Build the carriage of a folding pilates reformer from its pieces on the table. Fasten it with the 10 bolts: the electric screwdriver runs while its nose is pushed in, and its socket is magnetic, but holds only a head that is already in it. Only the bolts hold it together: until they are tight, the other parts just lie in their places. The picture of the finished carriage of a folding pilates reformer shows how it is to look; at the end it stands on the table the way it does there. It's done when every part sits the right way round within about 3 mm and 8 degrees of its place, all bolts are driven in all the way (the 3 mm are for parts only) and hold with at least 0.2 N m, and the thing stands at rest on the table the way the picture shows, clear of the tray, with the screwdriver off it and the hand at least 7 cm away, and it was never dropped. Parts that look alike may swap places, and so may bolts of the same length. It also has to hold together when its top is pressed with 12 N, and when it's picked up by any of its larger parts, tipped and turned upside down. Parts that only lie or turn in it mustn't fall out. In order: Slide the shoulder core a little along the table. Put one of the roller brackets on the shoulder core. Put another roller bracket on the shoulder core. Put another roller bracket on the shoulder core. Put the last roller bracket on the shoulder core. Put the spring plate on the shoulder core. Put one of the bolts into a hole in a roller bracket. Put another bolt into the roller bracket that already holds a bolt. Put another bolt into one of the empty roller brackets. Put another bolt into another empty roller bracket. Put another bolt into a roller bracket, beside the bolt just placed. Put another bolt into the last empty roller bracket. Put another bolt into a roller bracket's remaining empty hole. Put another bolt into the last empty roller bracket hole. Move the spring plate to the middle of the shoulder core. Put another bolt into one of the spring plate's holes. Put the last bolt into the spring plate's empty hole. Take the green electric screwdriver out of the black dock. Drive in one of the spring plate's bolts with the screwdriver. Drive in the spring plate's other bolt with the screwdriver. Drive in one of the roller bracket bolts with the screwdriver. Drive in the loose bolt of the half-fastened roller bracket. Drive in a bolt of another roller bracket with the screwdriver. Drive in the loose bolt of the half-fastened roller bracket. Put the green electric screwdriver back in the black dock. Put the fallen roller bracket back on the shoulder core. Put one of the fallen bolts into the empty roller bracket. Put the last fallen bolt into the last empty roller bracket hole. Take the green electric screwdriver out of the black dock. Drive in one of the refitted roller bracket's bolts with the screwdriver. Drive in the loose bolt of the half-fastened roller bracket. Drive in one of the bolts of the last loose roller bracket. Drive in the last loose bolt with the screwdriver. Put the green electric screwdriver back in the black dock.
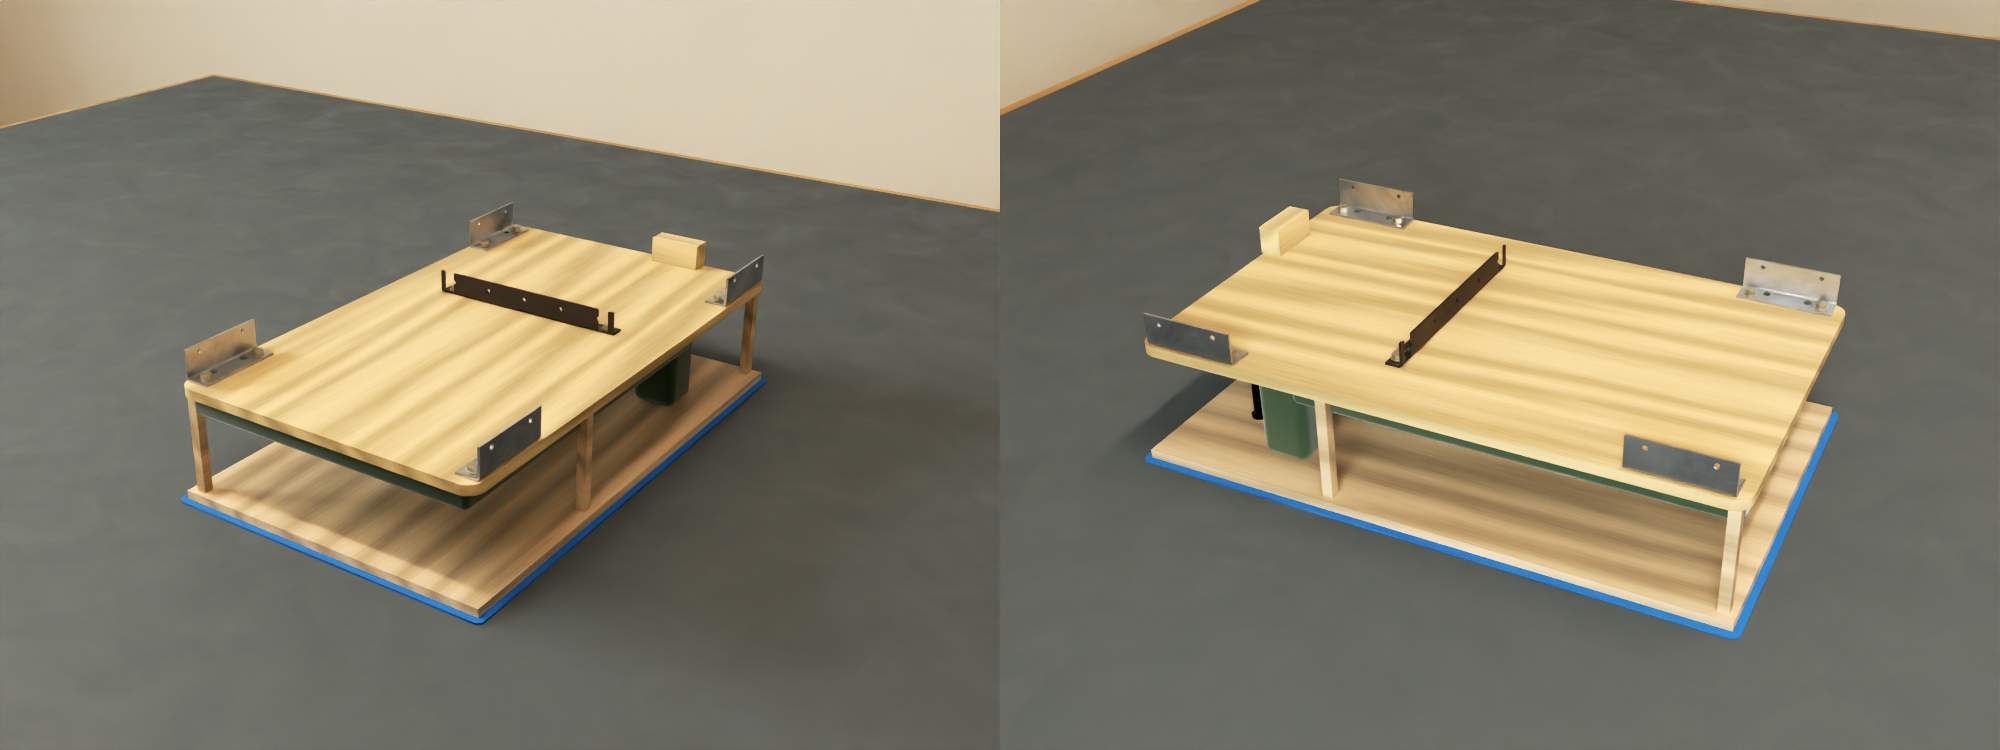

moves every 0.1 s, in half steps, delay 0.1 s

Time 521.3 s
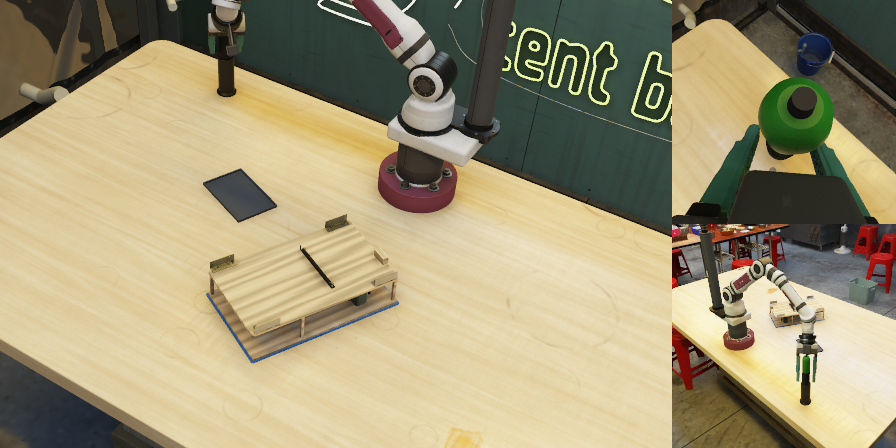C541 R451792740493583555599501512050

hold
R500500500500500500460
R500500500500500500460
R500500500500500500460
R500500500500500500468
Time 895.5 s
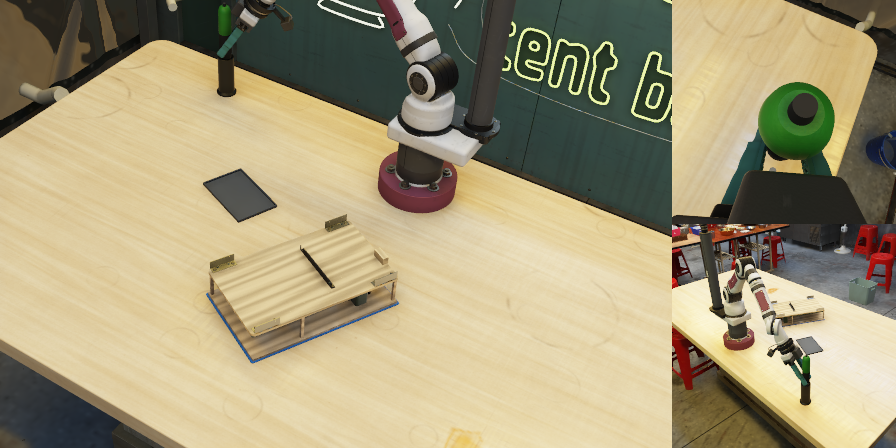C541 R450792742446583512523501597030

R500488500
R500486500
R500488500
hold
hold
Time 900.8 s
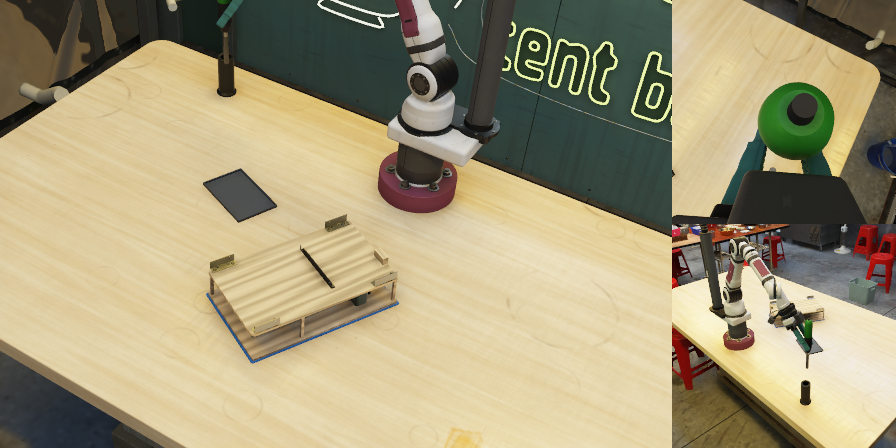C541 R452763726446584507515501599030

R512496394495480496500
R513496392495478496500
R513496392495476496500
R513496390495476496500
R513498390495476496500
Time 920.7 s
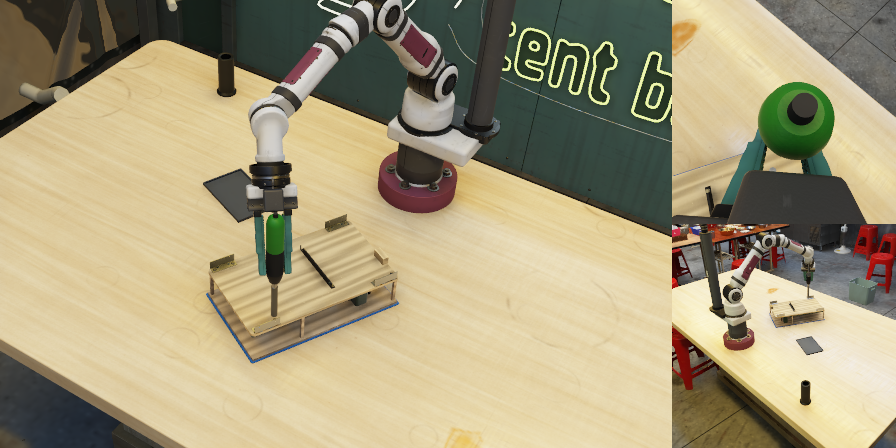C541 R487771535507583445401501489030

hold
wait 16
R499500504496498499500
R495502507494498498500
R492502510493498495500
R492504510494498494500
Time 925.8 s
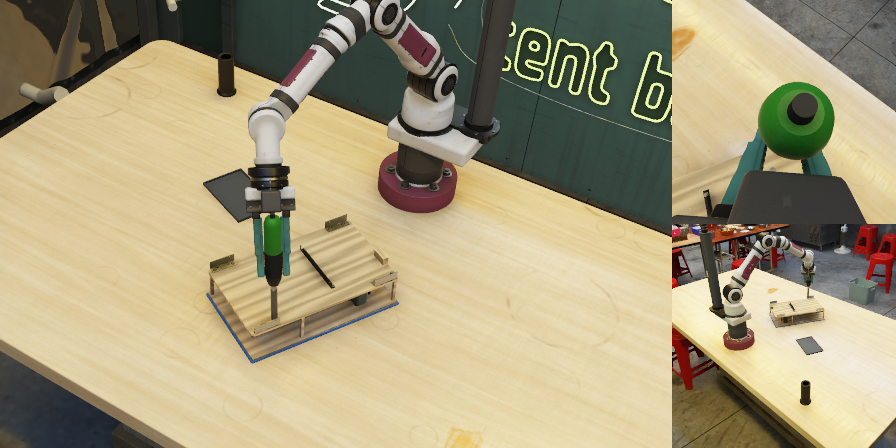C541 R486774536508580441400503491030

R500500500
hold
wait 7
R500500500
R500506500
R500508500
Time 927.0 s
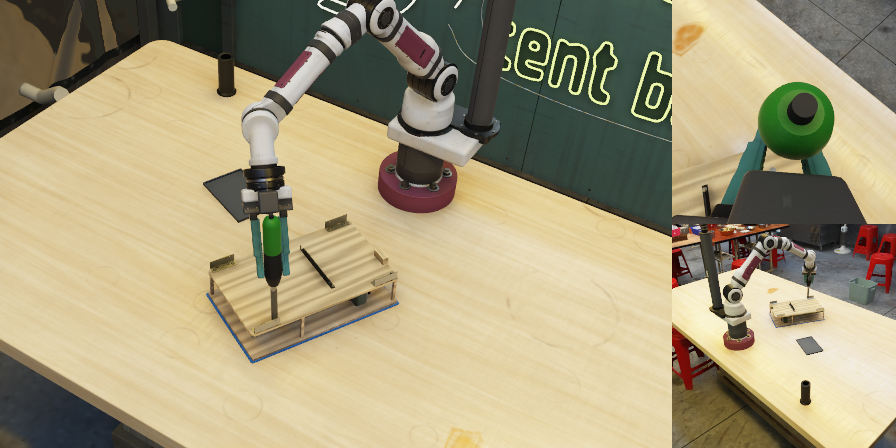C541 R486775536511580442401504486030

hold
hold
R503504497503498503500
R506504496504496506500
R506502494504496506500
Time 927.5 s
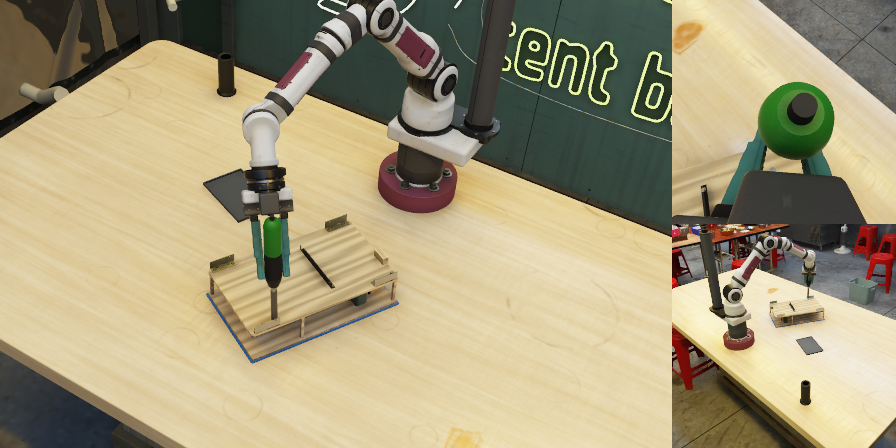C541 R486775536511581442401503485030

R506504496503498503500
R503508497
R503510499500498500500
hold
R500508500
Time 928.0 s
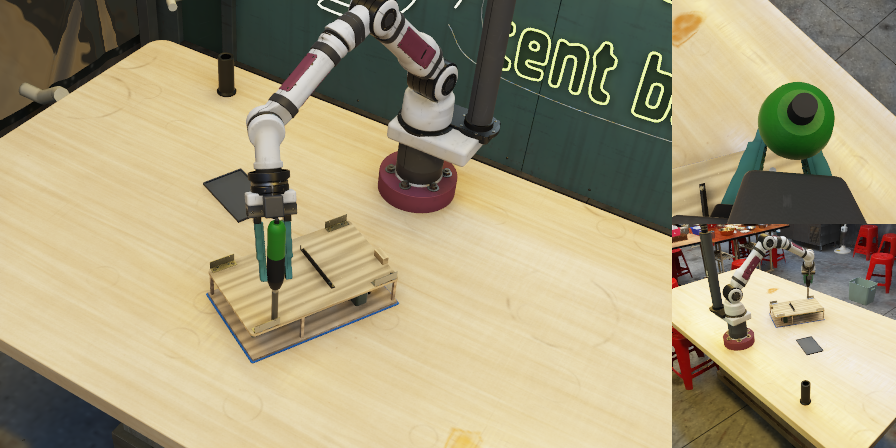C541 R488776535510583445402500483030

hold
hold
hold
hold
hold
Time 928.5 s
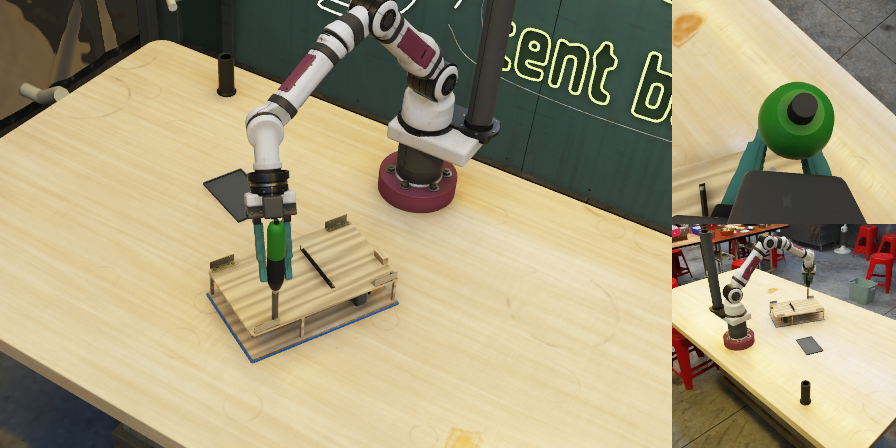C541 R487776535510583444401500483030

hold
hold
hold
hold
hold
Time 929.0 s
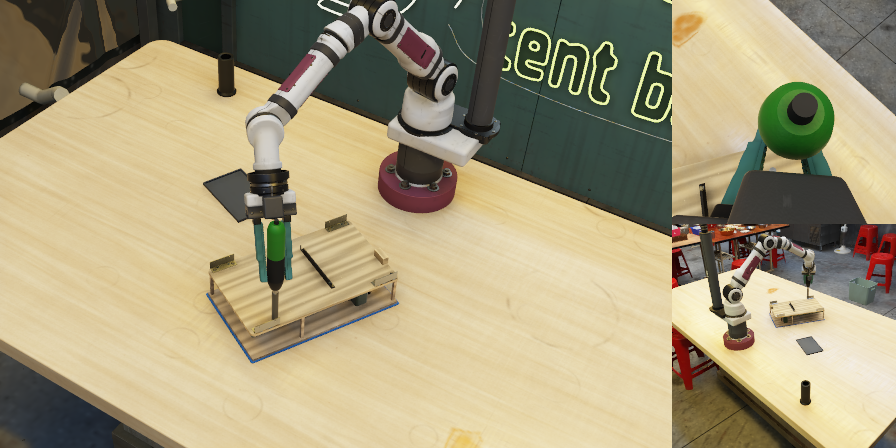C541 R487776535510583444401500483030

hold
R500506500
hold
R500508500
hold
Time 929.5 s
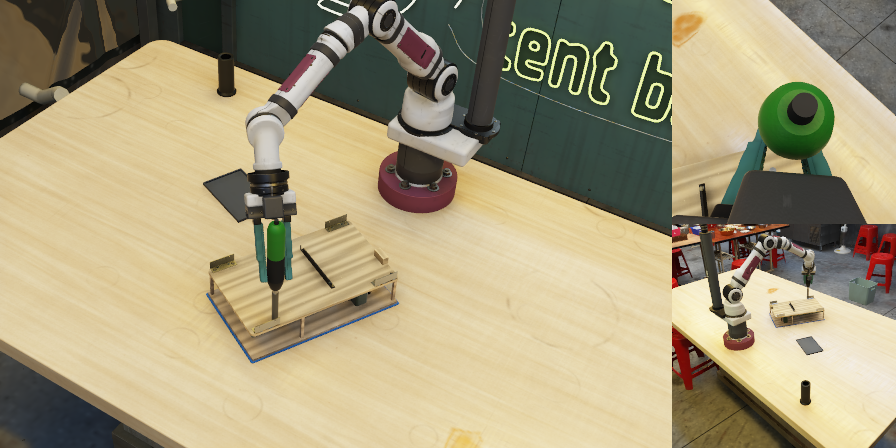C541 R487776535510582444401500483030

hold
hold
hold
hold
hold
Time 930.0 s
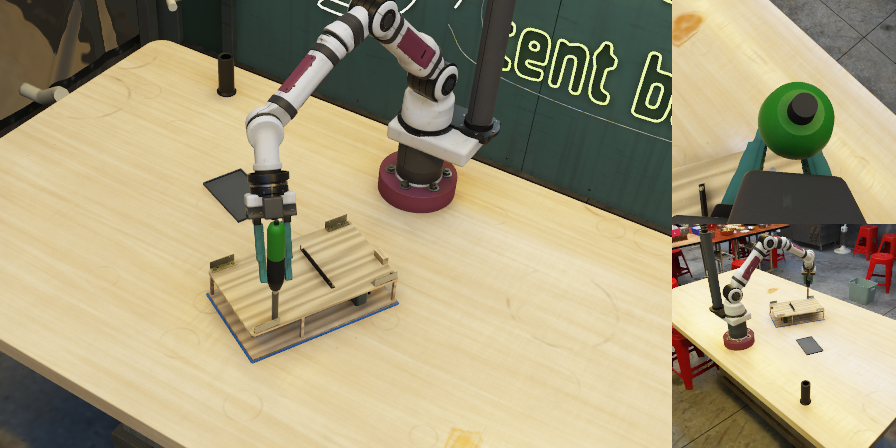C541 R487776535510582444401500483030

hold
hold
hold
R501508498
hold
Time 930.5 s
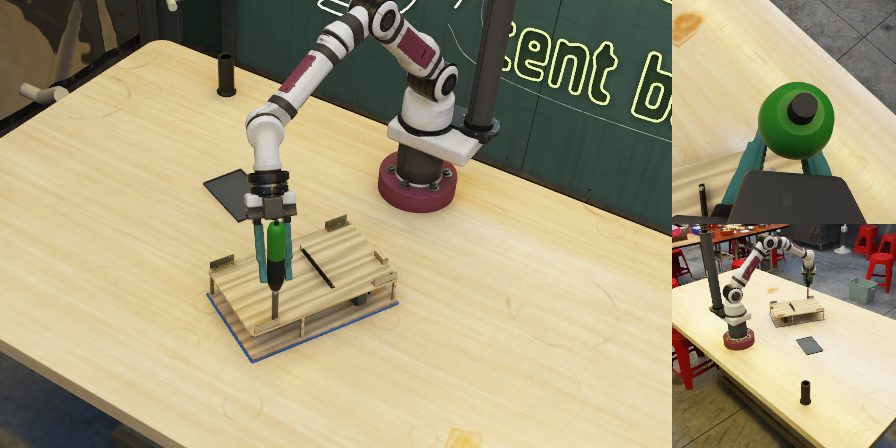C541 R487776535510583444401500483030

R500506500
R500506500
hold
hold
hold
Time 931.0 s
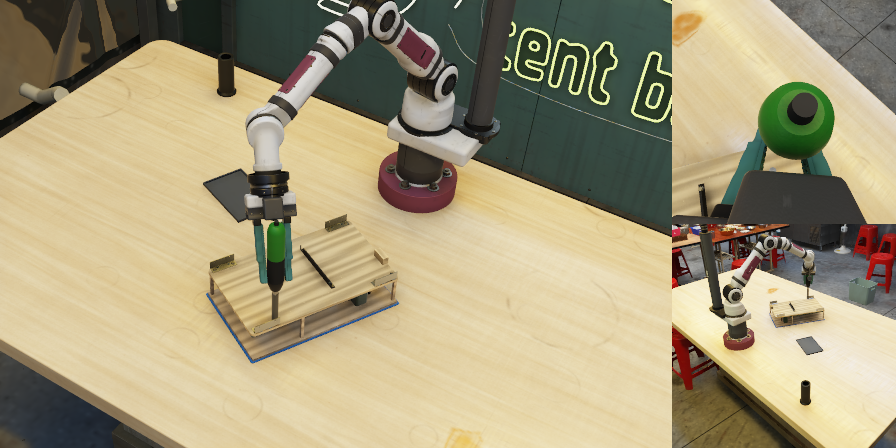C541 R487776535510583445401500483030

hold
hold
hold
R500508500
hold
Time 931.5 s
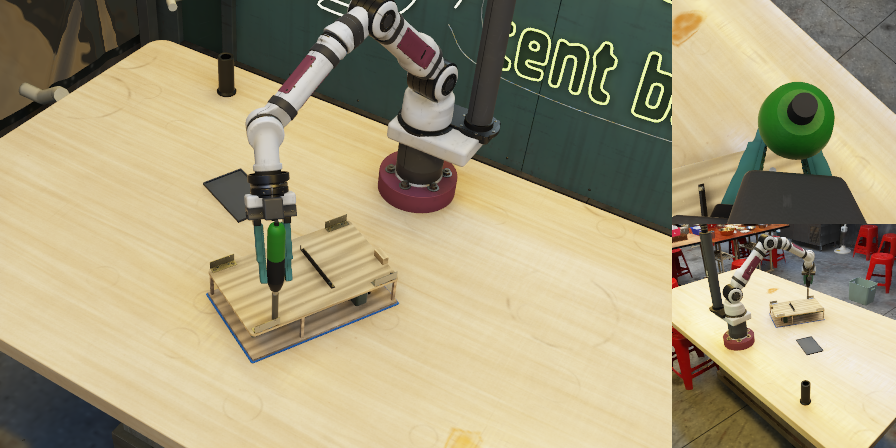C541 R487777535510583445401500483030

hold
hold
hold
hold
hold
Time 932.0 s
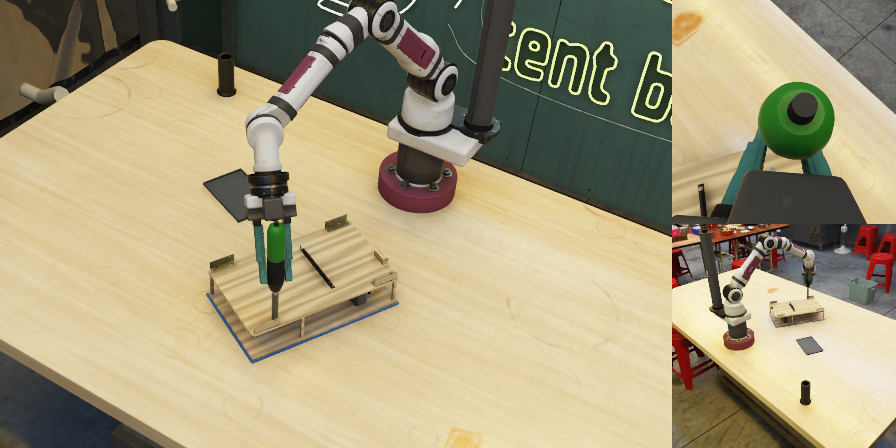C541 R487777535510583444402500483030

hold
hold
hold
hold
hold
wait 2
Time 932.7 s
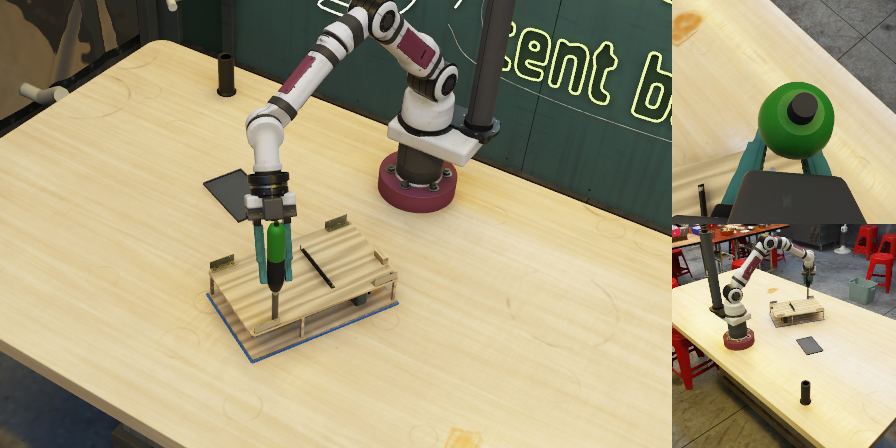C541 R487777535510583444401500483030

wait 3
R500504500
R500500500
R500496500
R500492500
R500490500
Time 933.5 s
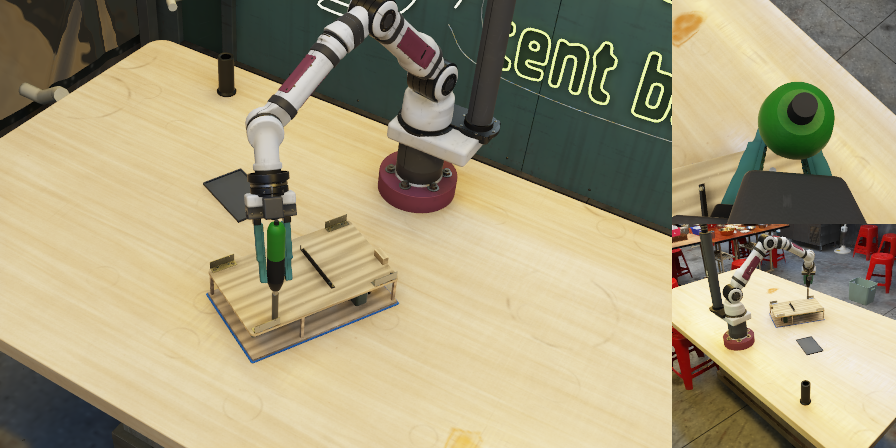C541 R487776535510583444401500483030

R500488500
hold
hold
hold
R500498500
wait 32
R507488505
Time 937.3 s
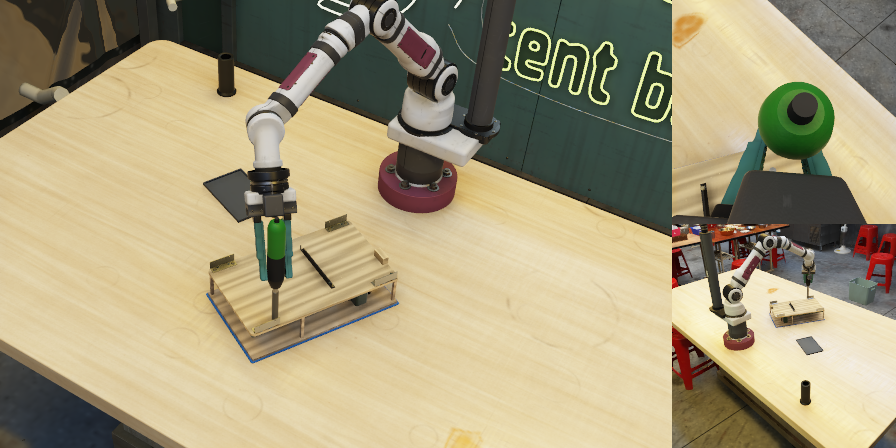C541 R488775535510583445401500483030

R518470510
R541464523502492501500
R566470536504480501500
R585480547504472499500
R591488553503470499500
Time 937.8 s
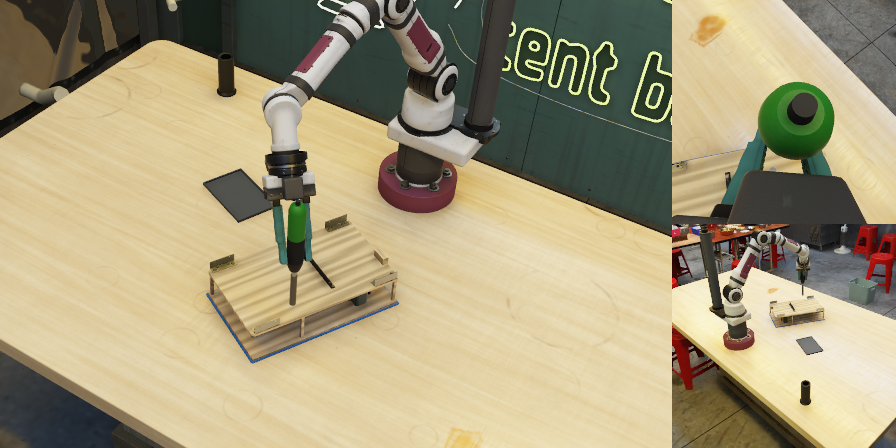C541 R498768540513583446403499475030

R593494554503468499500
R593500554503466499500
R593504556503466497500
R590506557501466496500
R579510551501472496500
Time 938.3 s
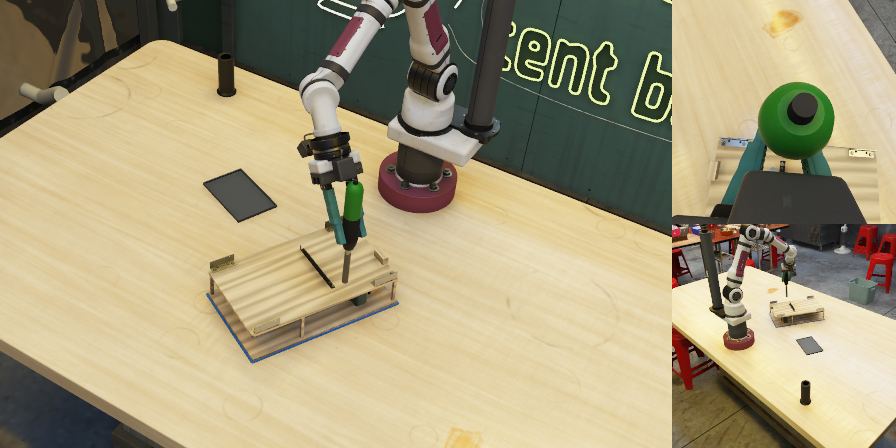C541 R521768554527584453414499449030

R564514540501482498500
R542516525
R523516514
R509512505
hold
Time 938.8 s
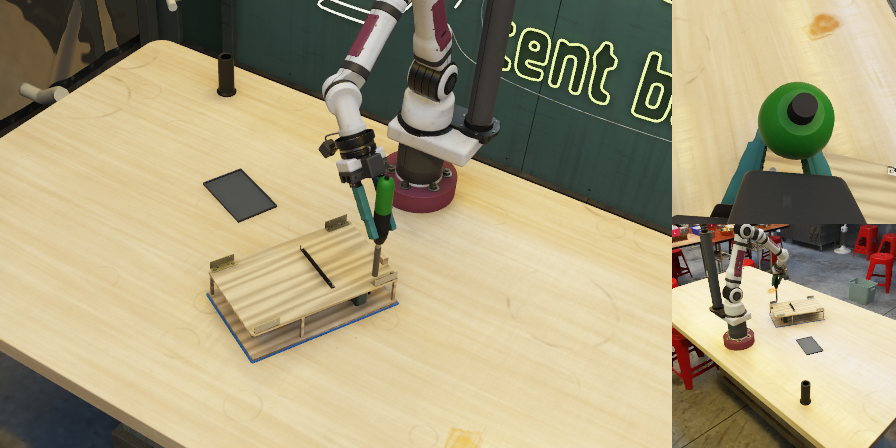C541 R533772561533584456420500440030

hold
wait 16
R500502500500504500500
R500506500500508500500
R500508500
R500508500
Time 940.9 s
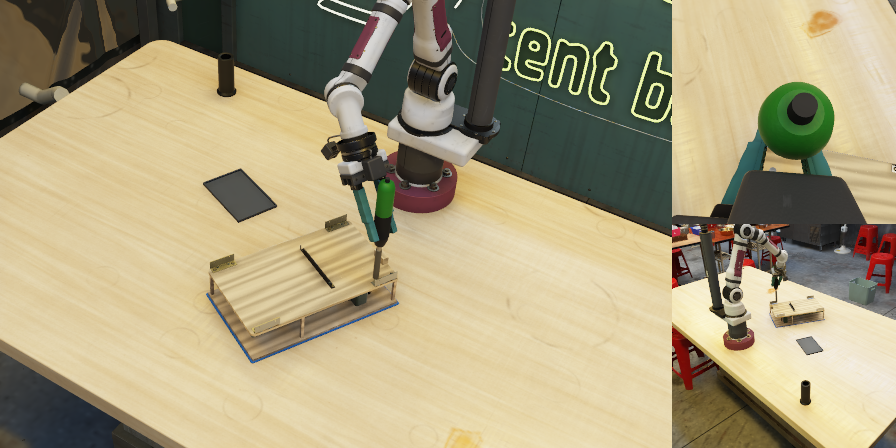C541 R533773561532584455418500443030

R500506500
hold
R500500500
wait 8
R500500500
R500506500
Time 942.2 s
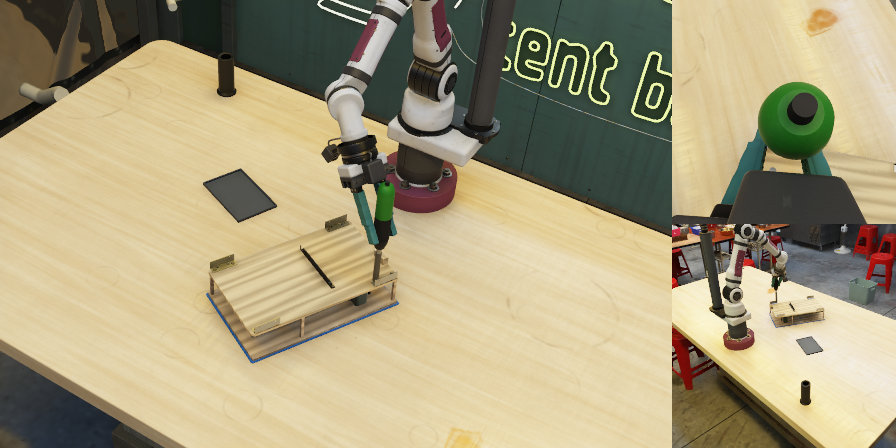C541 R533774561532584455418500443030

R500512500
R499510502
R500506500
R500506500
hold
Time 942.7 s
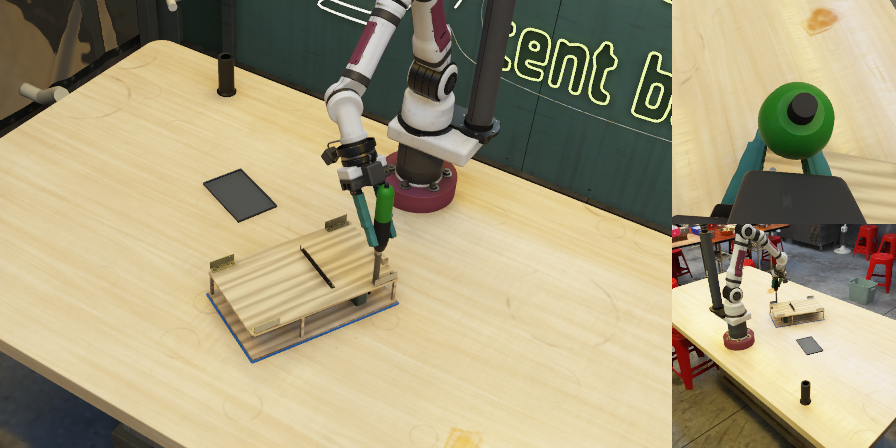C541 R533776561532583455418500443030

hold
hold
hold
hold
hold
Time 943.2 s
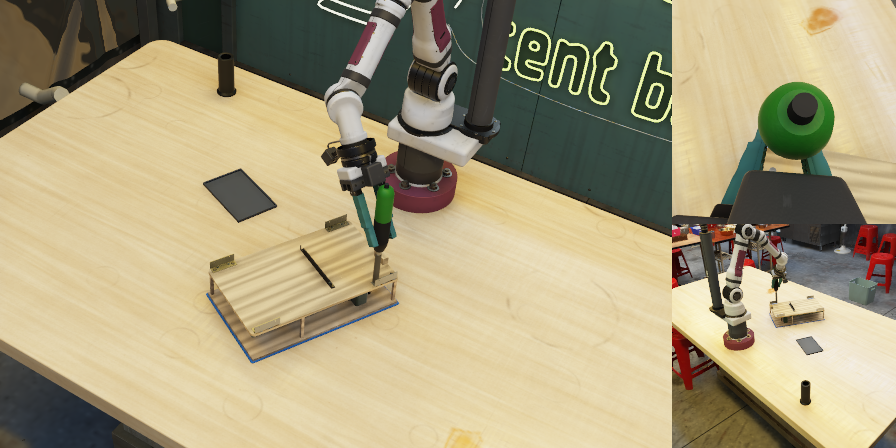C541 R533776561532583455418500443030

hold
hold
hold
hold
hold
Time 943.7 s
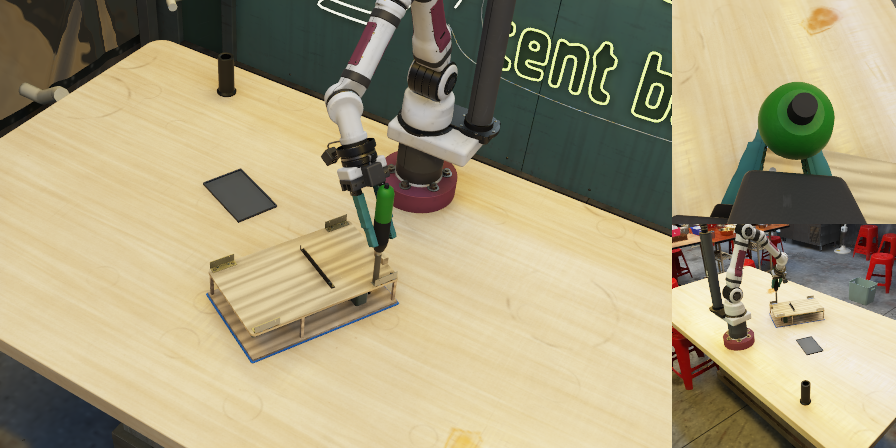C541 R533776561532583455418500443030

hold
R500506500
hold
hold
hold
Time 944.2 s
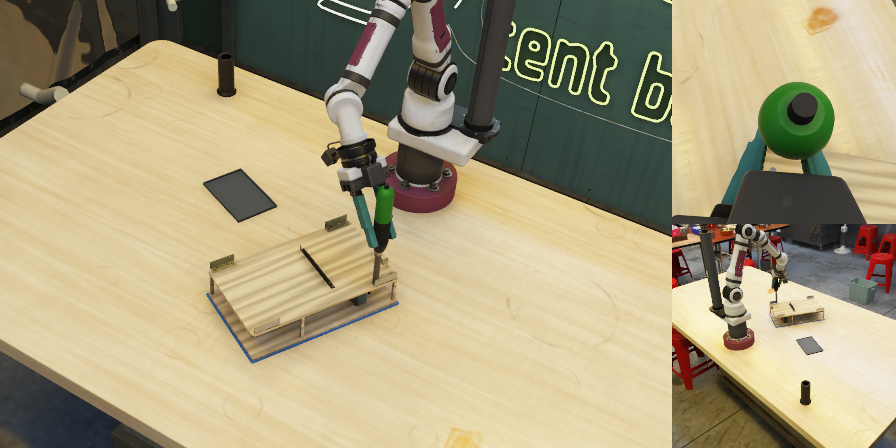C541 R533776561532583455418500443030

hold
R500506500
hold
hold
hold
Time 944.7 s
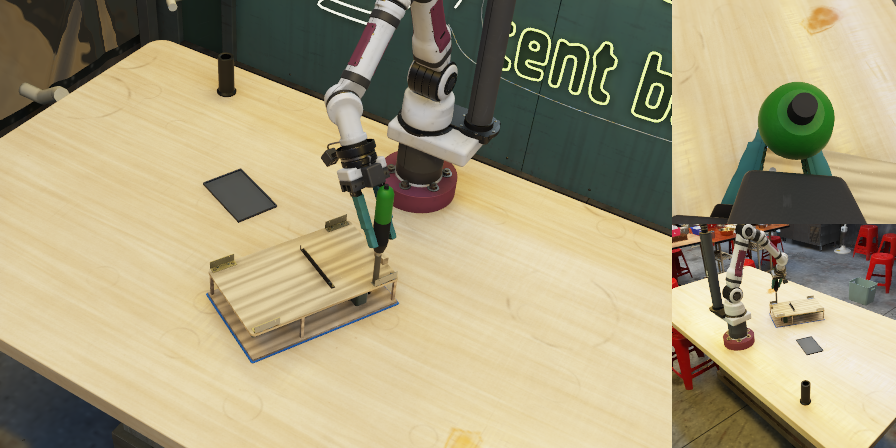C541 R533776561532583455418500443030

hold
hold
hold
hold
hold
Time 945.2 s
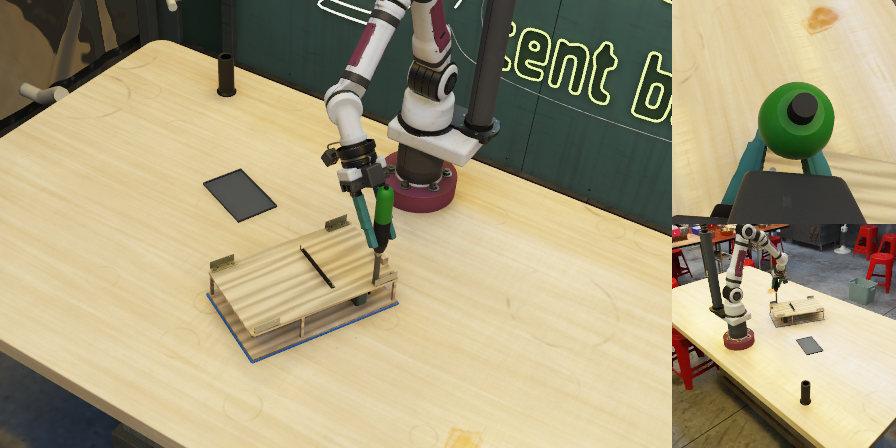C541 R533777561532583455418500443030

hold
R500506500
hold
hold
hold
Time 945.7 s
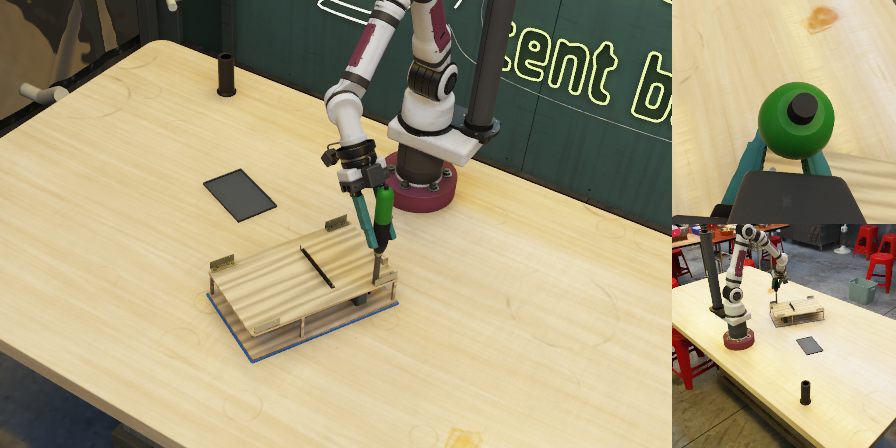C541 R533777561532583455418500443030

hold
hold
hold
hold
hold
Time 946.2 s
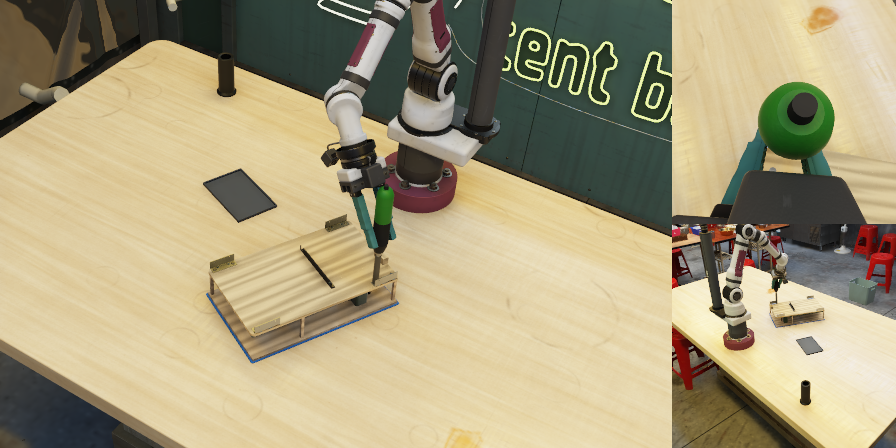C541 R533777561532583455418500443030

hold
hold
hold
hold
hold
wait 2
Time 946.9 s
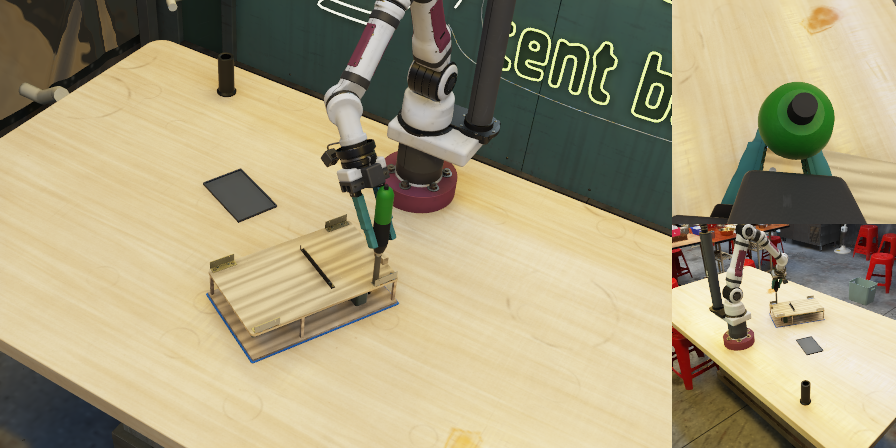C541 R533777561532583455418500443030

hold
hold
hold
hold
hold
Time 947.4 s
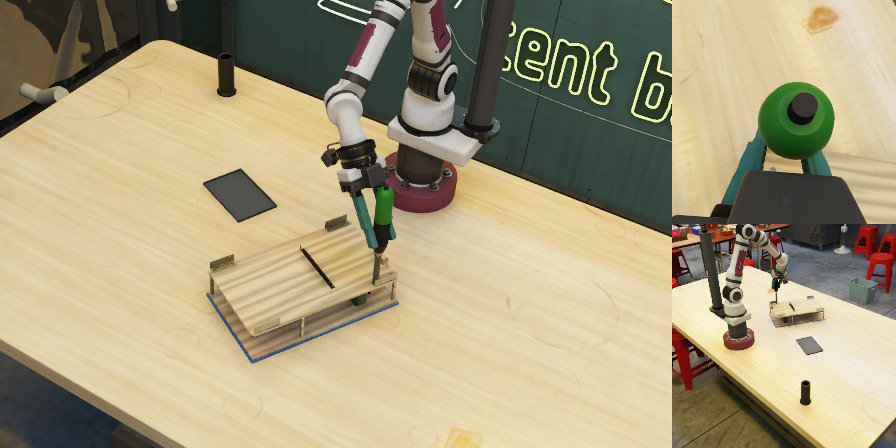C541 R533777561532583455418500443030

hold
hold
hold
hold
R500500500
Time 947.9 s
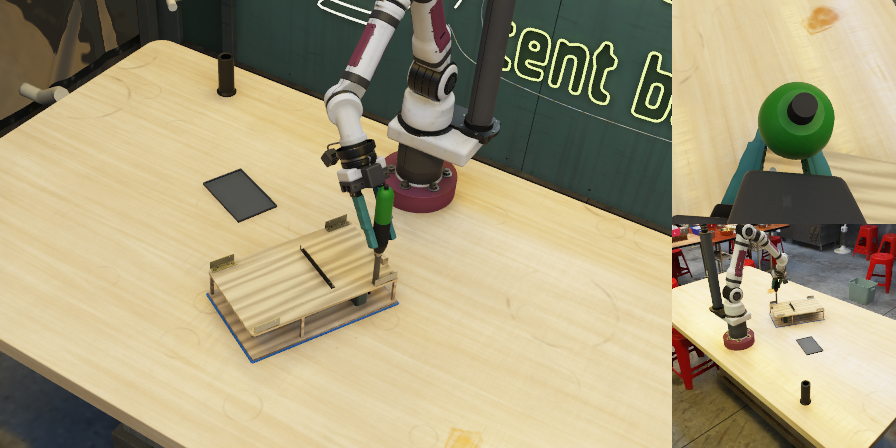C541 R533777561532583455418500443030

R500494500
R500490500
R500490500
R500488500
hold
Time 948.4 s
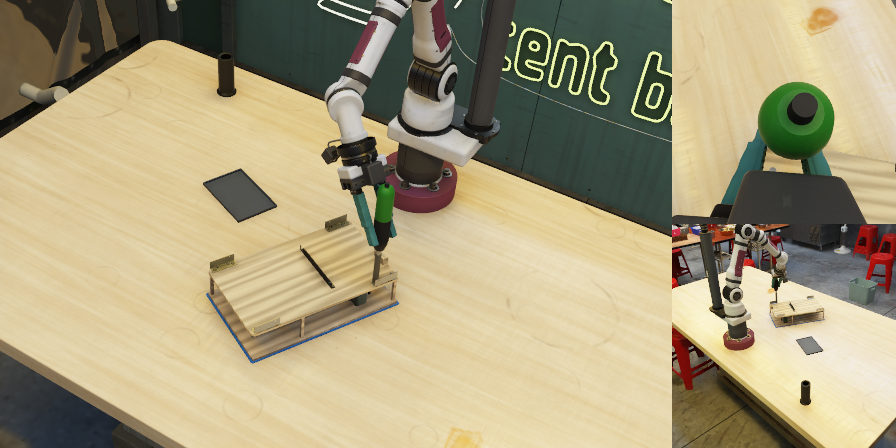C541 R533775561532584455418500443030

R500496500
hold
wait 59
R505494504
R513482511500498500500
R523478519500496500500
